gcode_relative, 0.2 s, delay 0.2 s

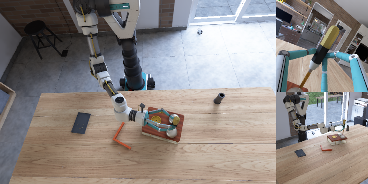R 646 276 1007, 27 96 9, 96 -26 -5, 19, tips 0 -23 198, 4 11 195, -4 12 195. Base. Camera 908 167 1808, -49 -9 -86, -2 100 -9

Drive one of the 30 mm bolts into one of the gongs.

G91 G1 X0.0 Y0.0 Z0.0 A0.0 B0.0 C0.0 S19.9
